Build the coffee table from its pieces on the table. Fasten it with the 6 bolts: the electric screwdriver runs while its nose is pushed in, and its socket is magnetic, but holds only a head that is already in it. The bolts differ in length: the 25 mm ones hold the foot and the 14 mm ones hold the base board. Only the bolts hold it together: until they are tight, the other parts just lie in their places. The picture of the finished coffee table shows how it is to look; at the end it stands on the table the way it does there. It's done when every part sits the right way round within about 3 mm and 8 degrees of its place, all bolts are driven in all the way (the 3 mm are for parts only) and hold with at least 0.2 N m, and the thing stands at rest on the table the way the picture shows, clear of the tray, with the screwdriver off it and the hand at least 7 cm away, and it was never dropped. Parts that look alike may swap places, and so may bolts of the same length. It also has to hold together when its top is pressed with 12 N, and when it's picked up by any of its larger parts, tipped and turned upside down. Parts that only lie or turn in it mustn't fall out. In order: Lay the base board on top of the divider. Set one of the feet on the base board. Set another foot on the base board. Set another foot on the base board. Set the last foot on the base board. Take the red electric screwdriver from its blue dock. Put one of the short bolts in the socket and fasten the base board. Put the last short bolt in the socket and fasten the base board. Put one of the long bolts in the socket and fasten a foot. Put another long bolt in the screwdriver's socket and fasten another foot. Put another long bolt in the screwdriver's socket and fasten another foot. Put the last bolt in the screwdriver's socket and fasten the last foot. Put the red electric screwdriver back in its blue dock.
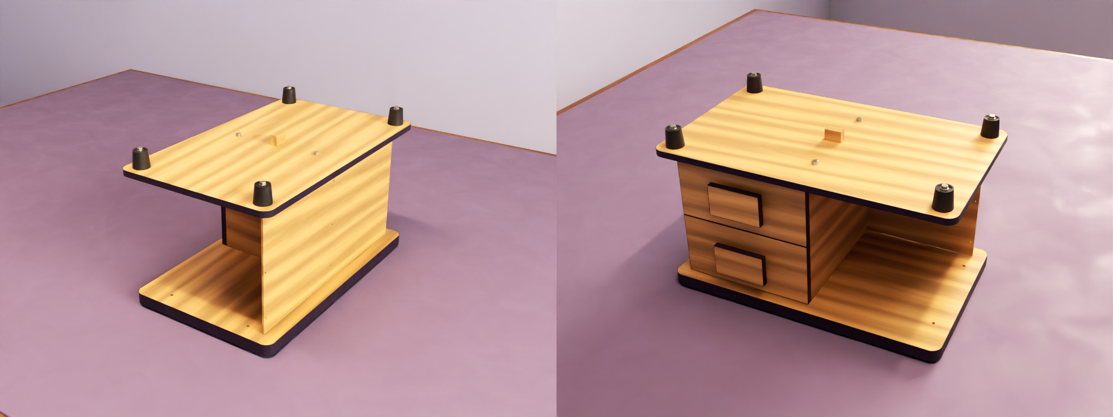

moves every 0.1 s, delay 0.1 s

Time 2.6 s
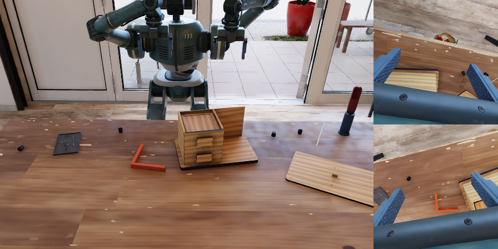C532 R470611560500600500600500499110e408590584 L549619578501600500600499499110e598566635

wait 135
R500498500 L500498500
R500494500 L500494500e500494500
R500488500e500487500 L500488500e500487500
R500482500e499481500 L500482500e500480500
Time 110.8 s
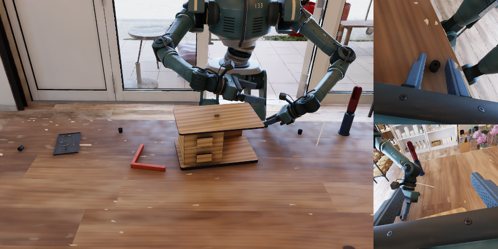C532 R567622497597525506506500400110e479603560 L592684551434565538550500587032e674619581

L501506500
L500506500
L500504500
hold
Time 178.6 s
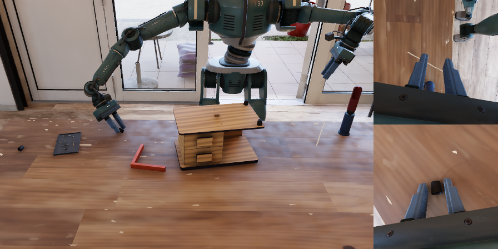C532 R431687538558575467450500413027e440605604 L639623539463593507518500598027e696582600

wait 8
R500500500501500501500
R500499500503500505500
R500498501506500510500
R500496501511500518500
R501497500515500524500
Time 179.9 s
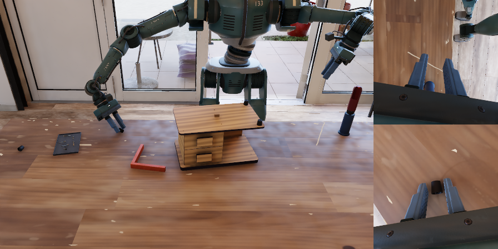C532 R431687538552580470450500413027e438601606 L639623539463593507519500598027e696582600

R501498499516500527500
R500500499516500528500
R499500499516500528500
R499500500517500529500
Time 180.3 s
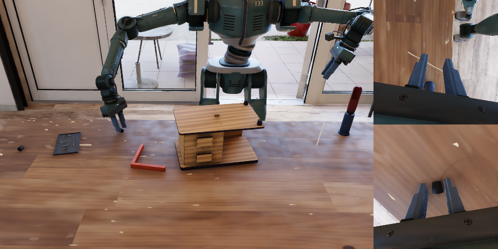C532 R431686538518598490450501413027e436593605 L639623539463593507518500598027e696582600

R499501500517500529500
R499501500517501529500
R499501500517501529500
R499500500516500527500
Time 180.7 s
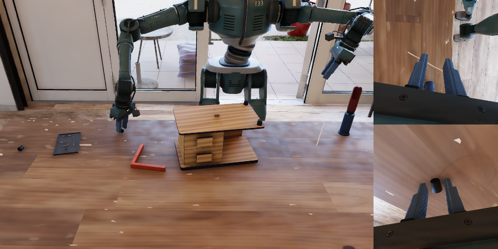C532 R431686537477596514450500413027e441594594 L639623539463593507519500598027e696582600

R500500500514500524500
R500500501511500519500
R500501501508500513500
R499500500504500507500
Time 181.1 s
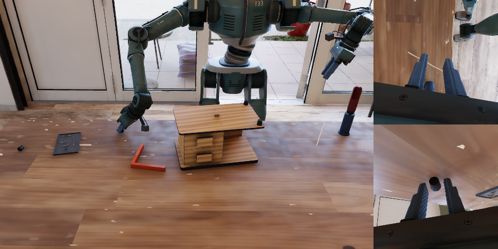C532 R431686537446578531450500413027e451599580 L639623539463593507519500598027e696582600

R500500500502500503500
hold
hold
hold
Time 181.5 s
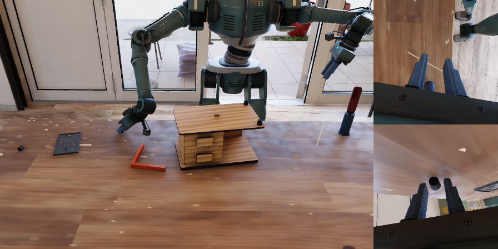C532 R431686537441573534450500413027e454601577 L639623539463593507519500598027e696582600

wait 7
R500501500
R500503501
R501505501
R501506501
R500506500
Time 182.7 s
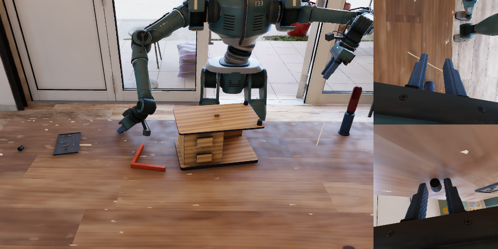C532 R431687537441573534450500414027e454601577 L639623539463593507518500598027e696582600

R500506500
R500500500
hold
hold
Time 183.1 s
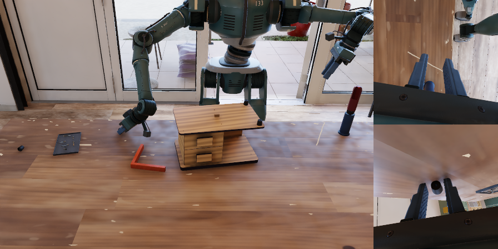C532 R431688538441573535450500414027e455602577 L639623539463593507518500598027e696582600

hold
hold
hold
R500500500500500500473
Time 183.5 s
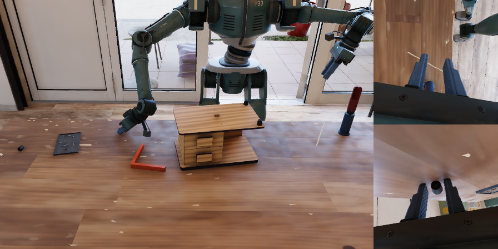C532 R431688538441573534450500413028e454602577 L639623539463593507518500598027e696582600

hold
hold
hold
hold
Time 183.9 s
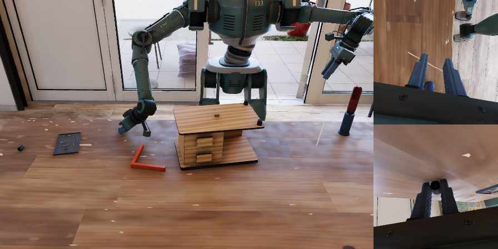C532 R431688538441573534450500413016e454602577 L639623539463593507519500598027e696582600

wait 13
R499496500
R499490500
R502478498499500498500
R506468496498500496500
R511461491495500492500
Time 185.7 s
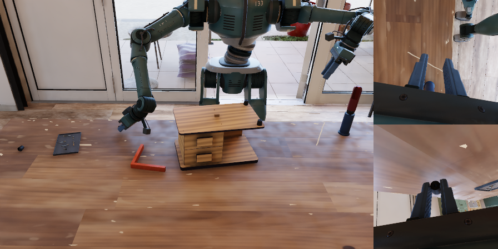C532 R431683537441574534450500413016e452599579 L639623539463593507518500598027e696582600

R514457487494500490500
R517454483493500488500
R518454482493501488500
R518454482493501488500
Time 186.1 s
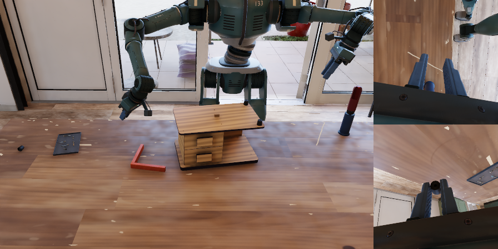C532 R437665532452584527450499413016e446589584 L639623539463593507519500598027e696582600

R518454483494500487500
R519456482493500487500
R520459480492500487500
R524467477491500484500
